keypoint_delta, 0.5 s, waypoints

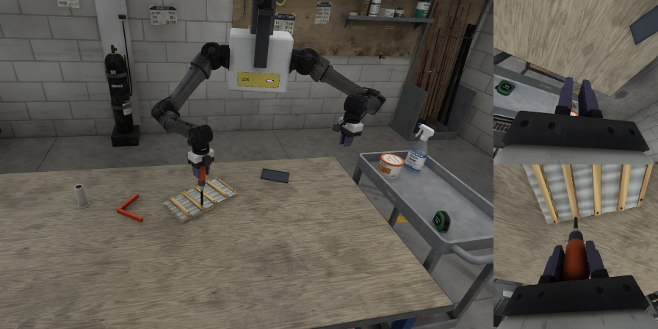R -140 755 1097, 0 100 -1, 73 1 69, 35. L 470 635 1211, 0 100 0, -49 0 87, 14. Base. Camera 969, 4 54 84, 100 -6 0

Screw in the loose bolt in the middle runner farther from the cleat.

R499510499526501525475500478 L500500500501500500500500500 B501500500
